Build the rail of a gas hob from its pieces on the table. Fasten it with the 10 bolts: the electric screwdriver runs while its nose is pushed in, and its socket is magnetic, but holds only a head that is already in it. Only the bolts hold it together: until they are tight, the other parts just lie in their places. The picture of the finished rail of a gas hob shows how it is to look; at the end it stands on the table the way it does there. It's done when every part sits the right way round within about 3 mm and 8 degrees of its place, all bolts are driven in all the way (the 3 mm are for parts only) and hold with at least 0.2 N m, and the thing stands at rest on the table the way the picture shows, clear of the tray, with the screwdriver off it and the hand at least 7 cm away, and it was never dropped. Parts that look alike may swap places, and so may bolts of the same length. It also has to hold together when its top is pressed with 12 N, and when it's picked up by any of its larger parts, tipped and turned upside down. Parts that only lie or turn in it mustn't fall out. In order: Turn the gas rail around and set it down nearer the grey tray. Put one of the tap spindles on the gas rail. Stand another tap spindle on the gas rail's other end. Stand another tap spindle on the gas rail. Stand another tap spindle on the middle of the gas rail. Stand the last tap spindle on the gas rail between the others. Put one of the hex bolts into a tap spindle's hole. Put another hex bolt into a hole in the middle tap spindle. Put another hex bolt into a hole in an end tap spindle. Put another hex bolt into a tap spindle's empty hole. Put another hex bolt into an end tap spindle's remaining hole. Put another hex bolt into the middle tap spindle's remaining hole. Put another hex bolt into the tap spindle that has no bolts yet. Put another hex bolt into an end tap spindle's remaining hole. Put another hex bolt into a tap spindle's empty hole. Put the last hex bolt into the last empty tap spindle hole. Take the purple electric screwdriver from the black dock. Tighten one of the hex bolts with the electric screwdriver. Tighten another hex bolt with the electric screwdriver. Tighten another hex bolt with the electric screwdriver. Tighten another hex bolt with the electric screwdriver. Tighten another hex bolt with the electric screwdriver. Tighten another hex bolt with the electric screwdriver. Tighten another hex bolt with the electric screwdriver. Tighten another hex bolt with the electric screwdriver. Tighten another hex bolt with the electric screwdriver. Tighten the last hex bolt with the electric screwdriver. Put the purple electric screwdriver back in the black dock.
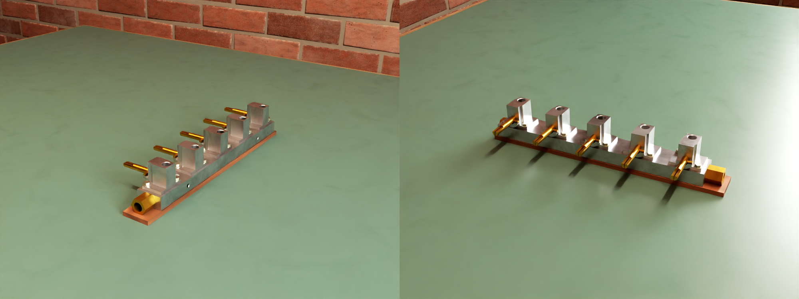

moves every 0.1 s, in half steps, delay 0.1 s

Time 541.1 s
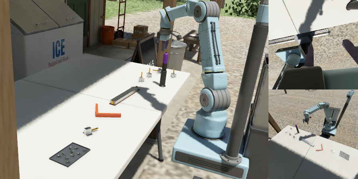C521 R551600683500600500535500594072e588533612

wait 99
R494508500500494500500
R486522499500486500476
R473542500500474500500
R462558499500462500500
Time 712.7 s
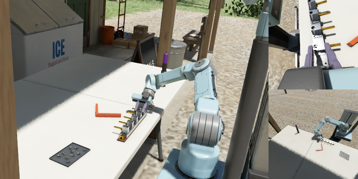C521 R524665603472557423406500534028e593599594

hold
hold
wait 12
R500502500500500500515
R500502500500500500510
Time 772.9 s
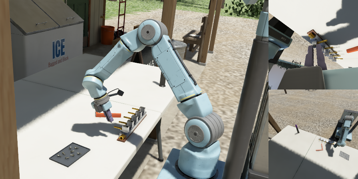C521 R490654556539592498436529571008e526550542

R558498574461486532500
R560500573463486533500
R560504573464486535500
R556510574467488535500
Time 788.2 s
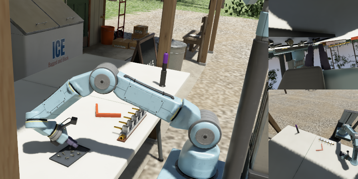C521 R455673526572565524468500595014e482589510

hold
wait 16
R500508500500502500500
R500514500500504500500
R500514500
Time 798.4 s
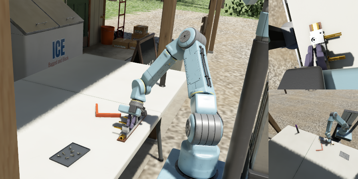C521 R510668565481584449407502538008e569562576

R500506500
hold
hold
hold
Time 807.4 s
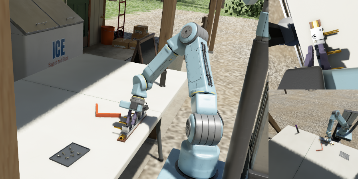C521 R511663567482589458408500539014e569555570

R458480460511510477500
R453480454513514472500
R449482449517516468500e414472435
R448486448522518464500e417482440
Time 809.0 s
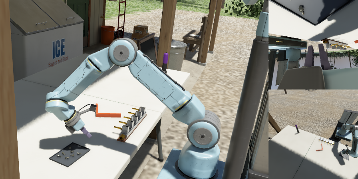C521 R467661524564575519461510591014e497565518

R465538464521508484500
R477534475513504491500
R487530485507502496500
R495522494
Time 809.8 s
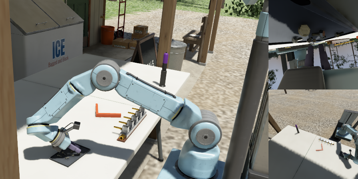C521 R460672516572564526466500594014e483585506

hold
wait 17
R500502500
R500510500500504500500
R500516500500506500500
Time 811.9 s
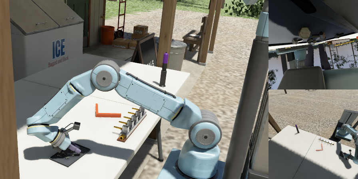C521 R460673516572564526466500594014e483585506

R500514503
R500508503
hold
R500502500
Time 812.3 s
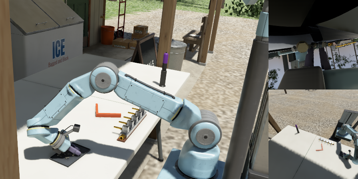C521 R460675517573564524469500595014e482587507

R500502500500500500486
hold
R500500500
hold
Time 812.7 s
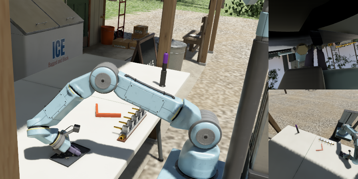C521 R460676517573564524469500595009e482587507

hold
hold
hold
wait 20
R500490500
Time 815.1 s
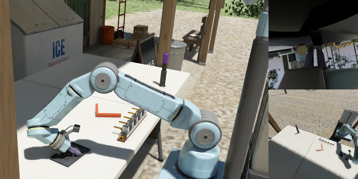C521 R460676517573564524469500595008e482587507

R501474504499500501500
R509462513494498503500
R521456527491498505500
R530454540487496509500
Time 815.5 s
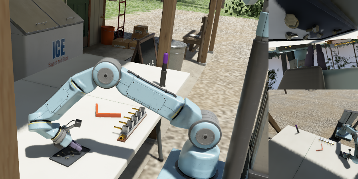C521 R461670519572566523468502595008e484583508

R536456549482494510500
R540458556479494513500e556434560
R543460563478494514500
R550464571474492518500
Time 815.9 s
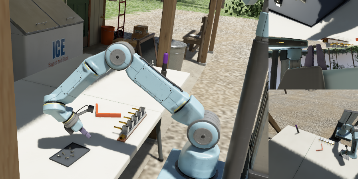C521 R469660530565575516464512592008e494569518

R553472574471488521500
R557482578469486525500
R558492580469486528500
R561496583467486529500
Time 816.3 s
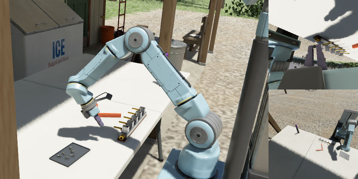C521 R481655546550586503452525584008e511556532

R559498584467484532500
R559498584468482534500
R559500584468482534500
R559502584470482535500
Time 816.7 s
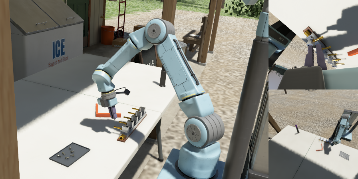C521 R495655566526595484433530568008e535550551

R558502582471482537500
R559502581473482535500
R558504582475482536500
R558504582478484536500e598540570
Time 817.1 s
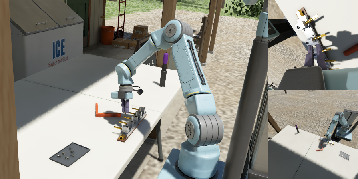C521 R506655582507595468420524555008e551552562

R560504578481486533500
R557510575483488529500
R553516571484488527500
R548522562488490522500
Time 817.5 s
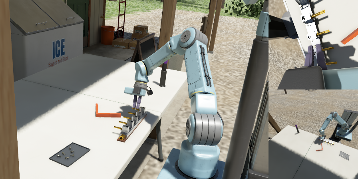C521 R520657601487588454410508542008e574564578

R543524550490492519500
R528528534494494514500
R513534515495498507500
R501532499
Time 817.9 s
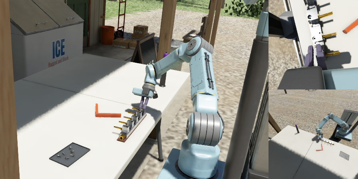C521 R526663609479583448408501538008e581574584

R500524494
R499516496
R499512496
R497508497
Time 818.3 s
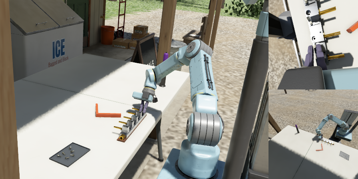C521 R526667608479583448408501538008e580576585

R499502499501500501500
hold
hold
hold
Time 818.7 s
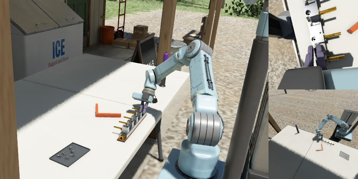C521 R526668608479583449408500538008e581576586

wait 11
R500502500
R500504500
R499508499
R499508499
R500508500
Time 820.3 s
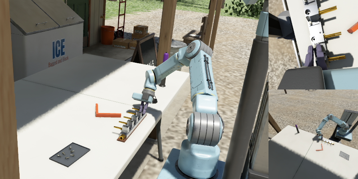C521 R526668607479583449408500538008e581576586

hold
R500502500
hold
hold
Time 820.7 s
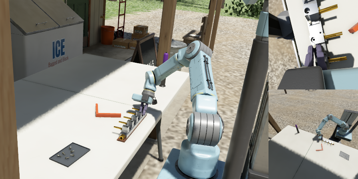C521 R526670607479583449408500538008e580577586

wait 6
R500502500504500499500
R500506500514500495500
R500506497517500495500
hold
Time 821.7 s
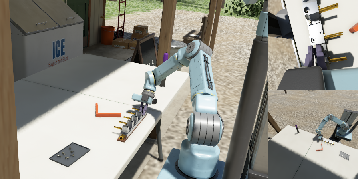C521 R526670607480586453408500538008e580575585

R500500500503500500500
hold
R500500500500500500514
hold
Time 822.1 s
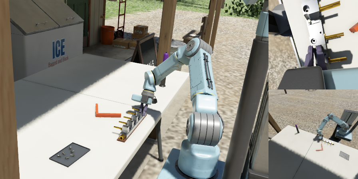C521 R526671607481588457408499538008e579574584

hold
R500500500500500500492
hold
hold
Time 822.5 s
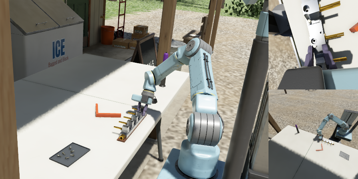C521 R526671607481588457408499538018e579574584

hold
R503500500
R504500499
hold
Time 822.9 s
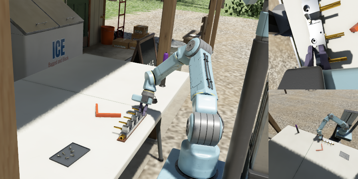C521 R526671607481588457408499538014e580574584

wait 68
R500498500
R501488504
R504474510
R502466511501500499500
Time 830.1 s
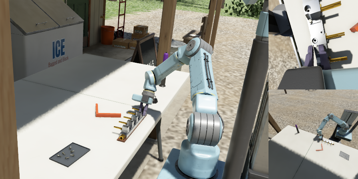C521 R526670607481588456408499538014e580573584

R498464507
R485472492506498500500
R476482476511498501500
R464486463516498499500
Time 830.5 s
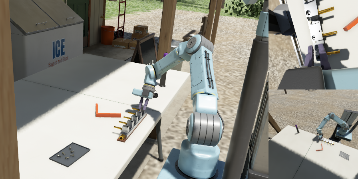C521 R526663608481589458407498538014e579569581

R458484457517496498500
R453484451520496498500
R448486442523496498500
R444488438527494497500
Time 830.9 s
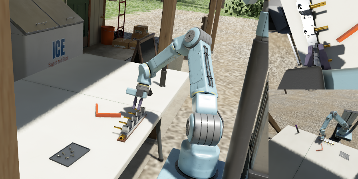C521 R517659599483594470407494535014e574559574

R438488434533492497500
R436490431536492498500
R433494428537492496500e419456425
R436498431536492495500e422468431
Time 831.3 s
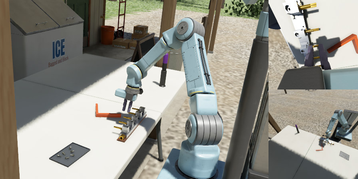C521 R504657585486599491405489528014e560548561

R442498436534494493500e424476431
R448498442530494495500e431484435
R452498449526494496500
R456500454526496496500e434492436
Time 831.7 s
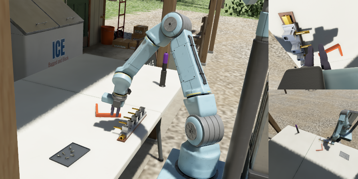C521 R491657571490598515403487520014e544543546

R454500452527496494500
R453500451527494494500
R451500445529494493500
R445504439533494492500
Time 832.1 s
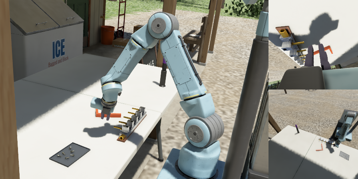C521 R481657561493594534402487513014e530542532

R437510433536494489500
R434514430536494489500
R437518433533494489500
R438524434530494492500
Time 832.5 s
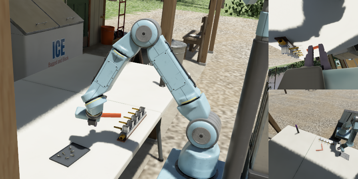C521 R467659545497581559400493505014e510550513

R440530436526496493500
R445530445523498493500
R452528452519498494500
R465528464513498494500
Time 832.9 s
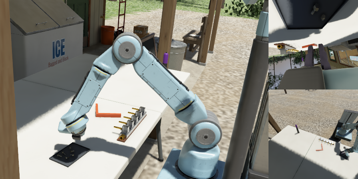C521 R456664533500570571400497502014e499559502

R480526478507498496500
R488524487504498499500
R495520494
R499516499
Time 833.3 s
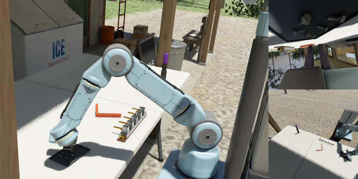C521 R450670527501565576400500501014e492568496

R500512500e493510507
R500506500
hold
R500502500
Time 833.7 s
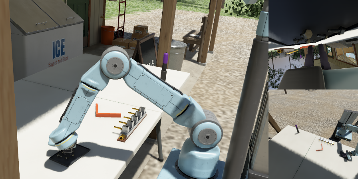C521 R450673527500565576400500500014e491570496

hold
hold
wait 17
R500502500
R500510500500504500500
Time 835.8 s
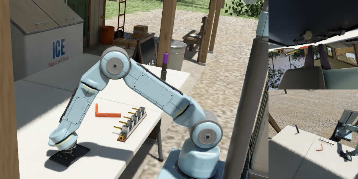C521 R450673527500565576400500500014e491570496

R500516500
R497514500
R497506500
hold
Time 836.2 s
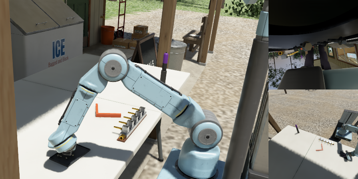C521 R450676527502565576400500502014e489572496

R500500500500500500486
hold
hold
hold
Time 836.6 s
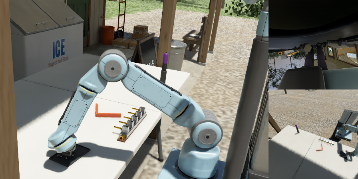C521 R450676527502565576400500502009e489572496

hold
hold
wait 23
R500496500
R500482500501502501500
